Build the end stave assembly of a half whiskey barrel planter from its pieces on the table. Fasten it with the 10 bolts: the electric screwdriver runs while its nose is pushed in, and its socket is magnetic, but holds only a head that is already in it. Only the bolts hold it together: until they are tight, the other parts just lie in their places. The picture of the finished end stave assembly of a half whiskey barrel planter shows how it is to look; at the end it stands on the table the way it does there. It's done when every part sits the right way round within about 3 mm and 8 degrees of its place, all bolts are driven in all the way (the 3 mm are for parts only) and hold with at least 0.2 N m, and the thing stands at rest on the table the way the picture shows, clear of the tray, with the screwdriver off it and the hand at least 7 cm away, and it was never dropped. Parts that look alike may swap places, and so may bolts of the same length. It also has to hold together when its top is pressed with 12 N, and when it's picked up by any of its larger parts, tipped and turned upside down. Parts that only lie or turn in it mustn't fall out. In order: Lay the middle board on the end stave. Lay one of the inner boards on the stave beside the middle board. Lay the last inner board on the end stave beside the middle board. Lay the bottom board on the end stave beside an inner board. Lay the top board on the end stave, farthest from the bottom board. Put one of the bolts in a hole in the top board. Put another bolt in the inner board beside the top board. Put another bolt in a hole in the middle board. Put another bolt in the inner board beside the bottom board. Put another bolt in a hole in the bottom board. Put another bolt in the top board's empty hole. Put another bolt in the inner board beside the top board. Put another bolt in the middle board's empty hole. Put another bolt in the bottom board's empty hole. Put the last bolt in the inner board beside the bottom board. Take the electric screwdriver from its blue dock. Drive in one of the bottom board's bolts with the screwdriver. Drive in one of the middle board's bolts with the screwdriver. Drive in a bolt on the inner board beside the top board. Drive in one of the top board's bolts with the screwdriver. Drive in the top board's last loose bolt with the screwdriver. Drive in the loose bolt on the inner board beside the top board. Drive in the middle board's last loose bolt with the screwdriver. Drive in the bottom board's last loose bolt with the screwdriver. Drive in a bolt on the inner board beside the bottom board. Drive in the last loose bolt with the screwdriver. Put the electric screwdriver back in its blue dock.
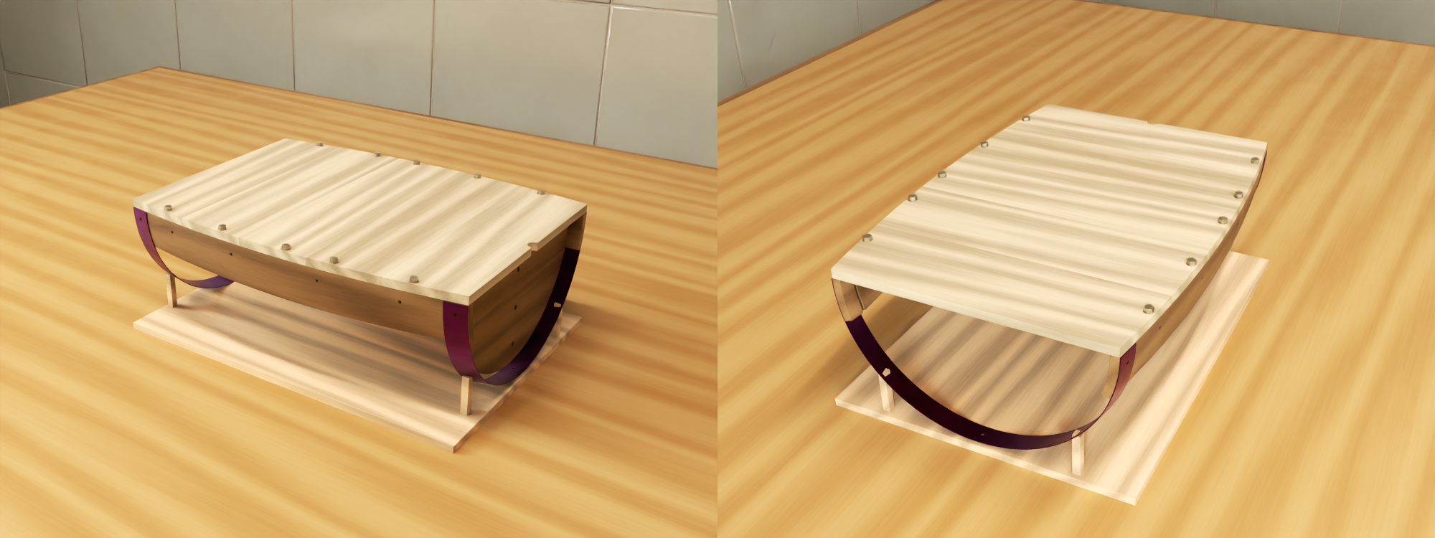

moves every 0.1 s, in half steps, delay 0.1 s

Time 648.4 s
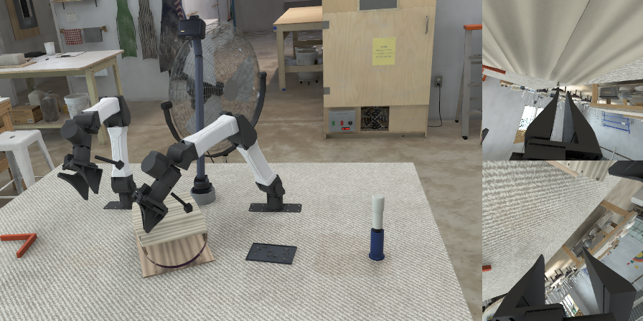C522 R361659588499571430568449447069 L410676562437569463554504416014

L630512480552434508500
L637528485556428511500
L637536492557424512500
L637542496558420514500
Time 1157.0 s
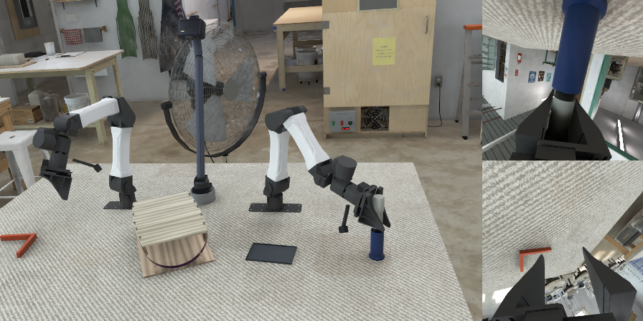C522 R330670609477586454541465416069 L589683556569523431571500571029

R538498477498476501495 L509428488484500488500
R570496465496458502500 L509420488
R596494459495442503495 L509416488
R620492458495430503500 L513416491
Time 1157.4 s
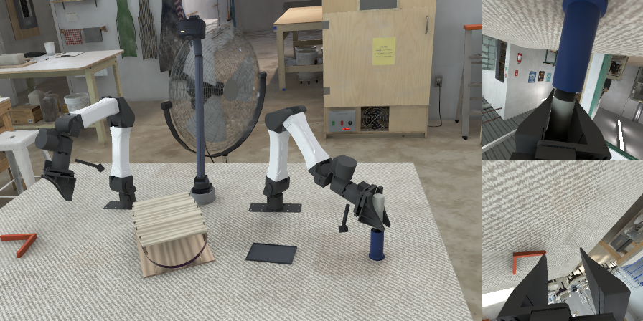C522 R338670606485585450554465424055 L588682556569523431571500571029

R632490463493422504495 L511414487
R642490469493418504500 L509416488481498485500
R643494479492416502495 L510420490
R647508493492418502500 L513422491
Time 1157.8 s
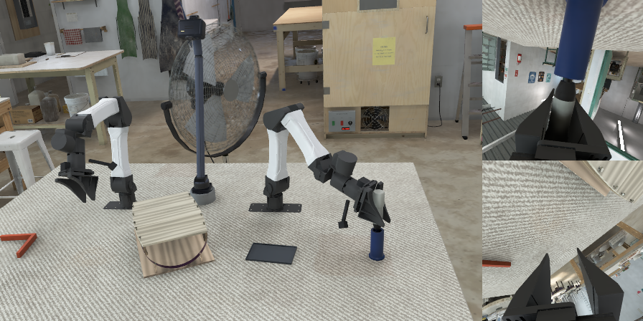C522 R360669600508583445583464457045 L588678556569523431570500571029

R645522508492418502495 L509422488
R647532520491420500500 L508422489
R645538533491420500495 L508420489
R636538545491422500500 L510420490
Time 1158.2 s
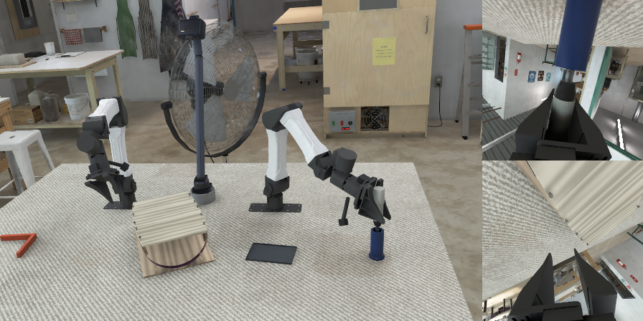C522 R385672601533580450593464503035 L588676556569523431570500571029

R626536552491426500495 L510414490
R610532552490436499500 L509402491
R588528545492448498495 L507386492
R559526534495462498500 L507370492
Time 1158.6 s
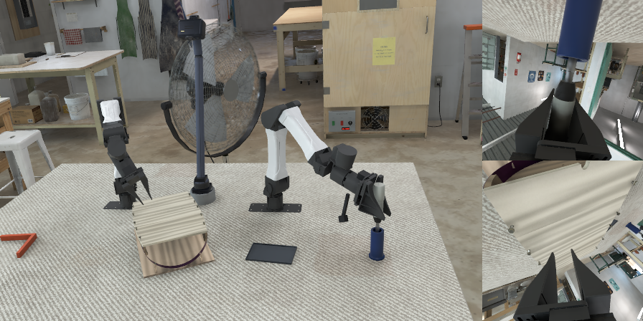C522 R406677609551578463584465542025 L588672556569523432570500571029

R535524522497476499495 L504360491
R518524513 L501356488482500487500
R508524507500496500495 L492358486482502487500
L478370480483506489500
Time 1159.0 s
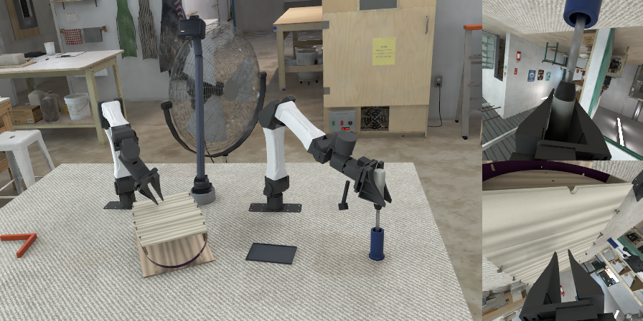C522 R412681612556577469577465553015 L588659555569522431570500571029

R503512501500498500495 L455388472483512489500
L424414460484520491500
R503504501500498500497 L395434450485526492500
L377440446483530493500
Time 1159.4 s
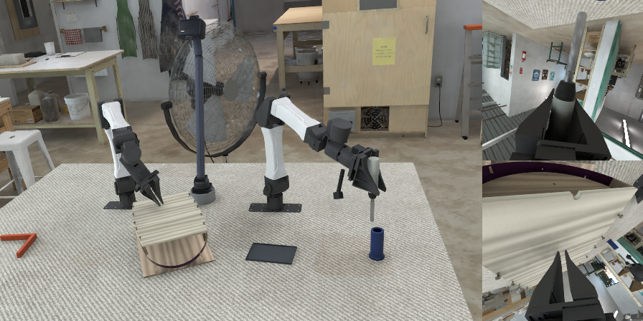C522 R412682612556576469577465554004 L578651551563523426576500565029

R501504502500498500497 L368440449482532492500
L366440454482532492500
L364440458483532493500
R504502503 L363442465482532496500
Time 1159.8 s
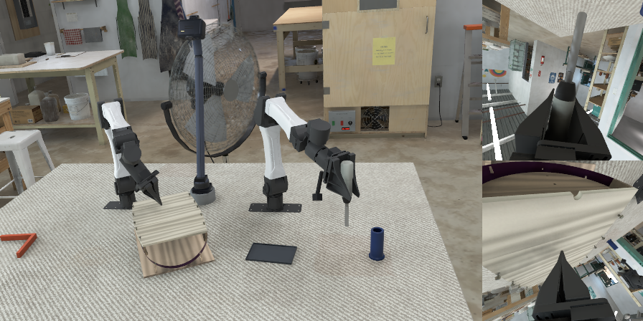C522 R412682612556577469577465554000 L555650543548523415587501549029

L361442475482532496500
L359442483482532496500
L360442489481532499500
L360444498481534499500
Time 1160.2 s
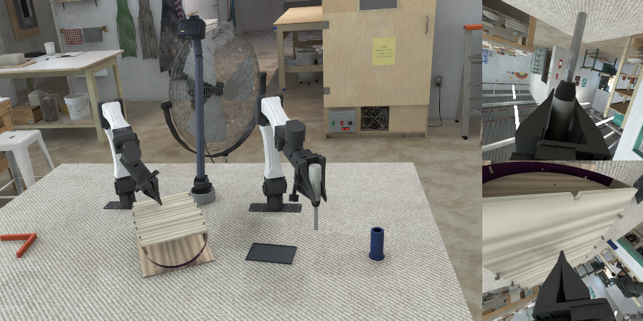C522 R412682612556577469577465554000 L531649540531523408595501532029

L360446505480534502500
L362446513480534502500
L361446521480534502500
L362446527481534503500
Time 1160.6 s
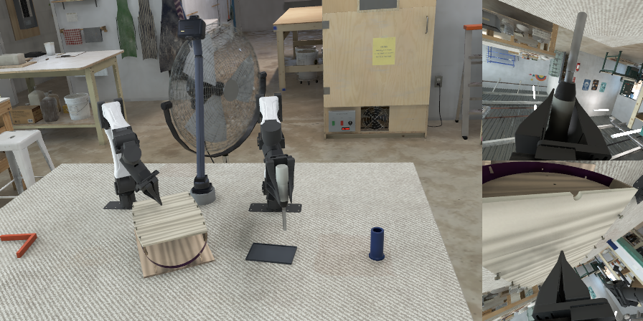C522 R412682612556577469577465554000 L507649542510523403599502511029

L364446535482534505500
L365448544482536505500
L367448552482536505500
L370448562483538507500
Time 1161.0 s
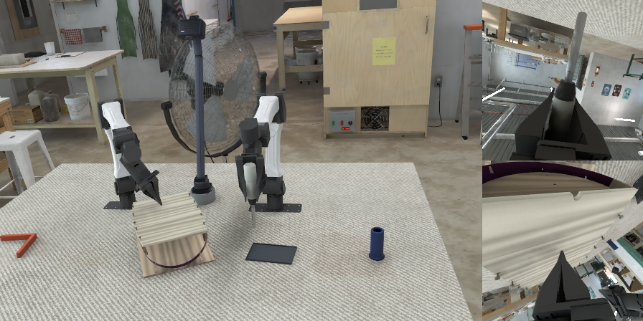C522 R412682612556577469577465554000 L484648549490523403599502490029

L375446568484538509500
L381446574484536509500
L385448578485536510500
L391452584485538510500
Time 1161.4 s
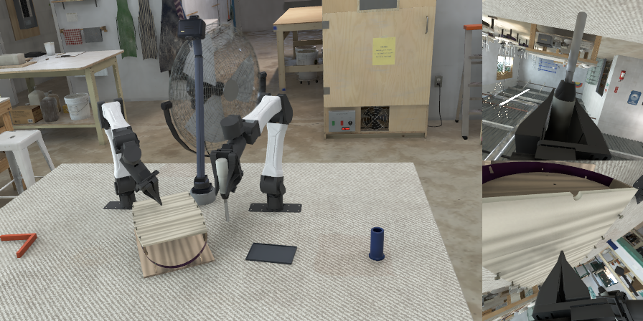C522 R412682612556577469577465554000 L463648562468523408595502468029

L396454593486538512500
L405456602487538514500
L410456610487540514500
L416454614490540515500
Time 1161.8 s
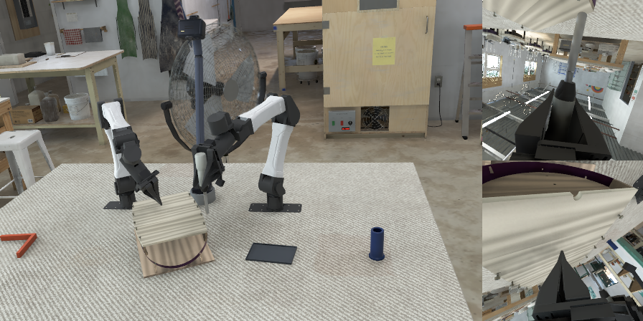C522 R412682612556577469577465554000 L445648579447523418584503447029

L422454617490540515500
L431454621491540516500
L441458625492542515500
L449458628495542516500
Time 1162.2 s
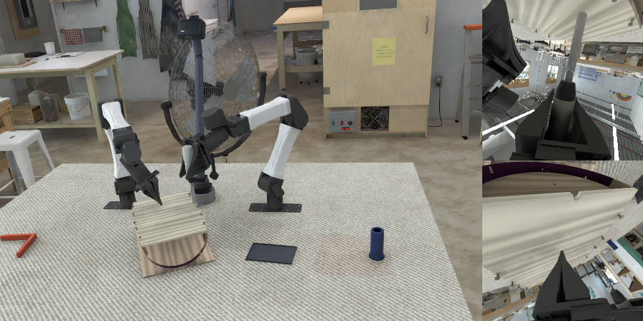C522 R412682612556577469577465554000 L433648600429523434569503427029

L458458625495540516500
L468458613495536516500
L475458597496530518500
L480458572497522520500
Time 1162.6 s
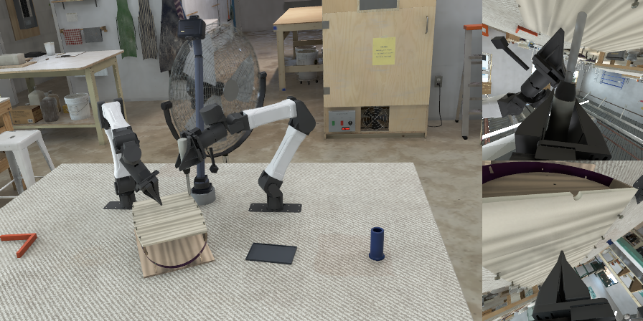C522 R412682612556577469577465554000 L427648621415523452550503413029

L485460549497514520500
L489466526497508520500
L491468509
L492466502
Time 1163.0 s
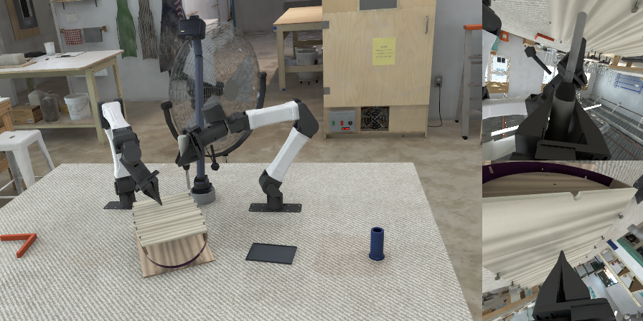C522 R412682612556577469577465554000 L426650629411522460542504409029

hold
hold
L492450498
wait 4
R501502502500500500500
R501500502500502500500
R499502503
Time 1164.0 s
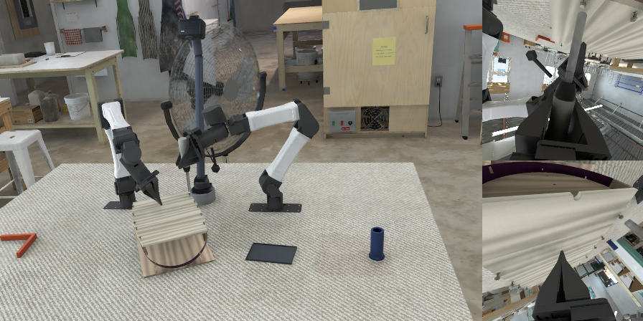C522 R412682612556577469577465554000 L426651629411523460541504409029

R496510505502502504500
R493518508506502506500
R490522510507502508500
R488526516509502509500
